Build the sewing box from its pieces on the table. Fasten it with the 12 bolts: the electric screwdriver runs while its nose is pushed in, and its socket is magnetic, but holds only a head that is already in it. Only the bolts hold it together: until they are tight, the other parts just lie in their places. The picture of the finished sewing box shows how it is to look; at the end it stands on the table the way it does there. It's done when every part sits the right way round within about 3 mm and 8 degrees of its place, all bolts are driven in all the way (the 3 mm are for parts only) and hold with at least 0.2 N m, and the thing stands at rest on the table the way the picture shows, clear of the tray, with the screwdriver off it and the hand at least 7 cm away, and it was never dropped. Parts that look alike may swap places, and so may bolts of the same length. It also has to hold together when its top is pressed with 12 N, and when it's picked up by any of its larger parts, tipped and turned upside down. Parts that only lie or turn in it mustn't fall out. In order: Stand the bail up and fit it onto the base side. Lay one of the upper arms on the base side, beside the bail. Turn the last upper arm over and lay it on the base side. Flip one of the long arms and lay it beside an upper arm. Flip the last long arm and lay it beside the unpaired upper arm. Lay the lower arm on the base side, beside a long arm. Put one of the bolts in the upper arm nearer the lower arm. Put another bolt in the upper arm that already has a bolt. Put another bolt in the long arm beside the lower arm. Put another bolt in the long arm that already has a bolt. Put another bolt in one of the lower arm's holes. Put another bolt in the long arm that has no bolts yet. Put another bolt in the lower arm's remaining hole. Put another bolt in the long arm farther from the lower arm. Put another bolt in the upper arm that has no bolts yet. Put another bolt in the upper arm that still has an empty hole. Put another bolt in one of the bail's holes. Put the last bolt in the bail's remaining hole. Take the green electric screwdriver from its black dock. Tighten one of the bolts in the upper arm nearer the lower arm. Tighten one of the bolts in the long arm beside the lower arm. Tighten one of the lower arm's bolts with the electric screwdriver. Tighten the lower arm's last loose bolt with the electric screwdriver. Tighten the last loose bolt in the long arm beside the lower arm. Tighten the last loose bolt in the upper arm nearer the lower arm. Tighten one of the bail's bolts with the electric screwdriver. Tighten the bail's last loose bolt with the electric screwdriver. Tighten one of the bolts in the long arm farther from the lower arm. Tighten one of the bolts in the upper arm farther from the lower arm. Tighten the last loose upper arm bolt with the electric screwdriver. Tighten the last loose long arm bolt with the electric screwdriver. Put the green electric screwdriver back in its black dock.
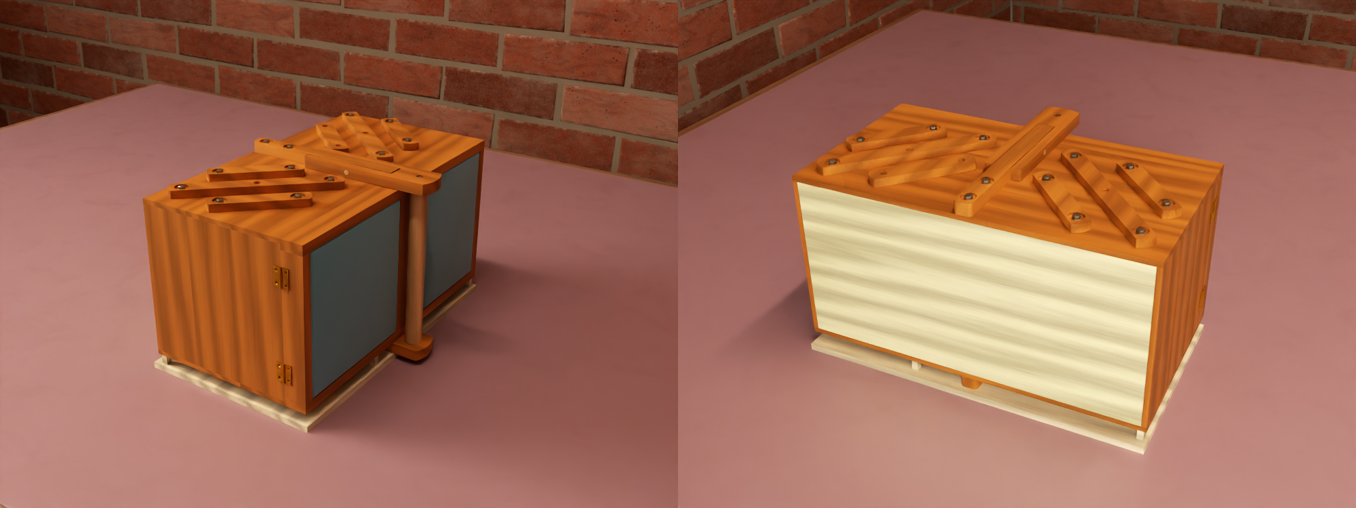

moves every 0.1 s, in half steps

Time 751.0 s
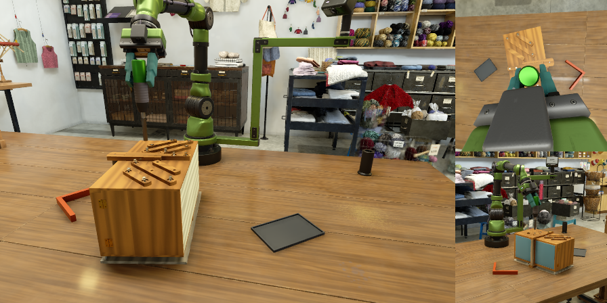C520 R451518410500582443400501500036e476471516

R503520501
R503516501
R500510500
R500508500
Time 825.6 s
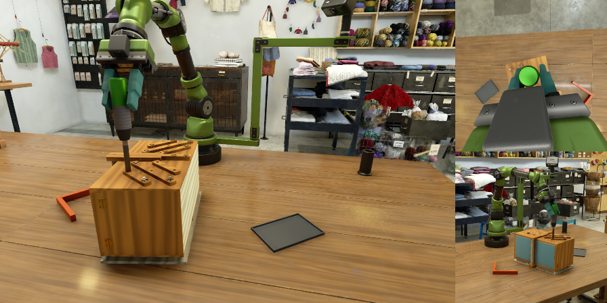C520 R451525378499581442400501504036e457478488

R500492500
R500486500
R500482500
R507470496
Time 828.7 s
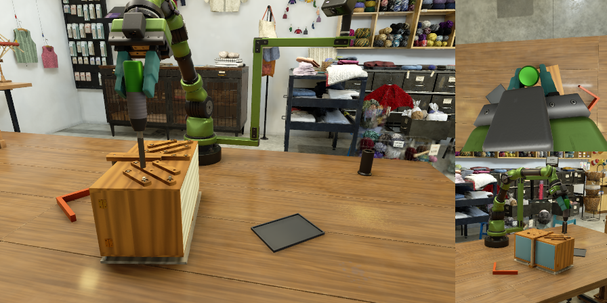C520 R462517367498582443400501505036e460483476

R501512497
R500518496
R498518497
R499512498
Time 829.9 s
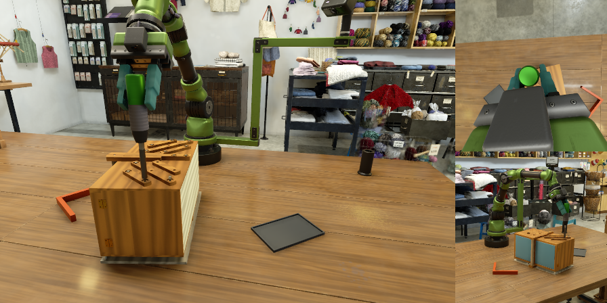C520 R463523366498582443400501505035e460483477

R500508500
R500510500
R499510498
R499510498
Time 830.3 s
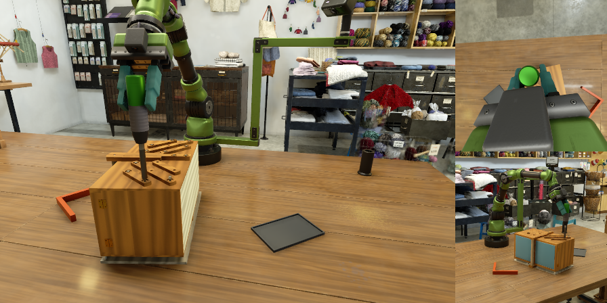C520 R463523366498582443400501505035e460483477

hold
hold
hold
hold
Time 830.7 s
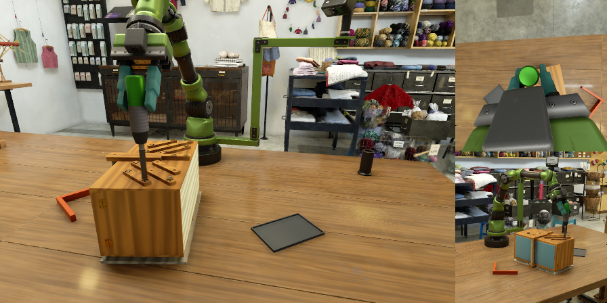C520 R463523366498582443400501505035e460483476

hold
hold
hold
hold
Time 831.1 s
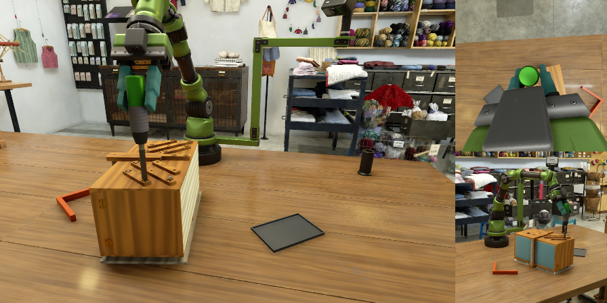C520 R463523366498582443400501505035e460483476

R500510500
hold
hold
hold
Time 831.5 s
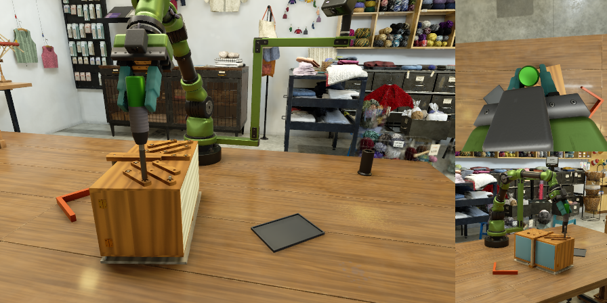C520 R463523366498582442400501505035e460483477

hold
R500510500
hold
hold
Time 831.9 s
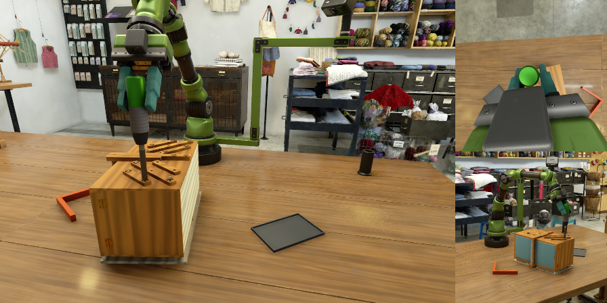C520 R463524366498582442400501505035e460483477

hold
R500510500
hold
hold
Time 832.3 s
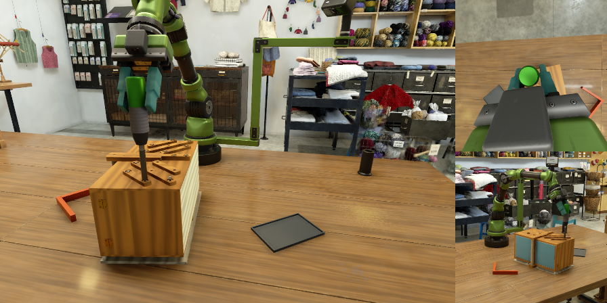C520 R463524366498582442400501505035e460483477

hold
hold
hold
hold
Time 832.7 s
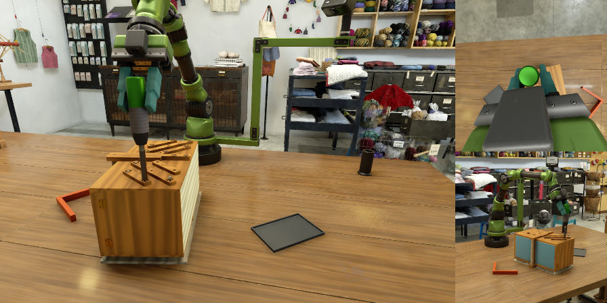C520 R463524366498582442400501505035e460483477

hold
hold
hold
R498510501
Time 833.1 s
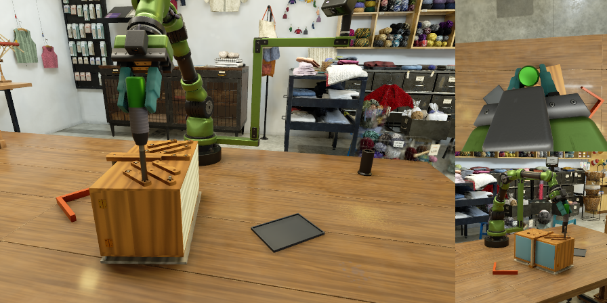C520 R463524366498582442400501505035e460483477

hold
hold
R500510500
hold
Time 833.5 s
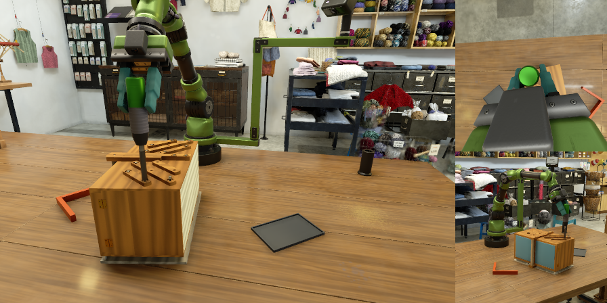C520 R463524367498582442400502505035e459483477

hold
hold
hold
R500510500
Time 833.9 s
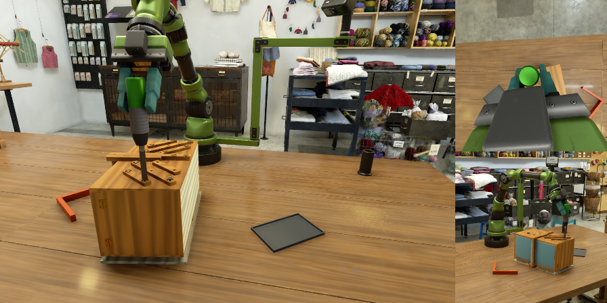C520 R463524367498582442400501505035e459483477

hold
hold
R500510500
hold
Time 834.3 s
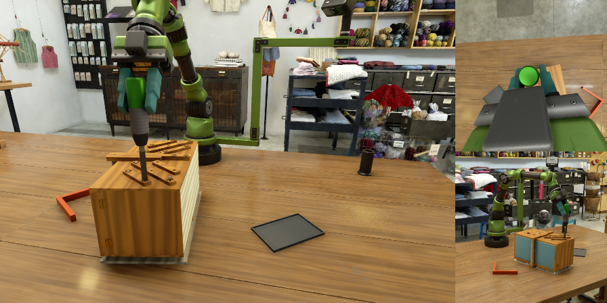C520 R463524367498582442400501505035e459483477

hold
hold
hold
hold
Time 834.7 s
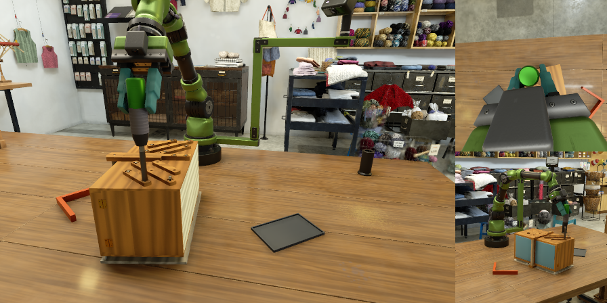C520 R463524367498582442400501505035e459483477

R500510500
R500512500
hold
hold
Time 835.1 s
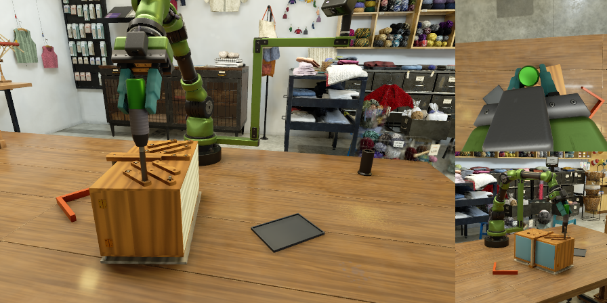C520 R463524367498582442400501505035e459483477

hold
hold
hold
hold
